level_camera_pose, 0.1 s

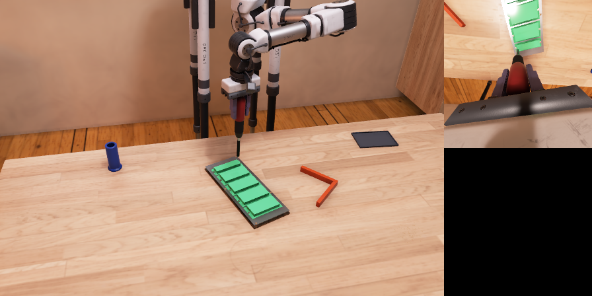R 58 677 1111, -1 100 0, -87 -1 -49, 35. Base. Camera 894, 0 59 81, 100 0 0
R515669528499600500413499451035 B500500500

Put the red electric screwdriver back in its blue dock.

R504664527499600500413500451000
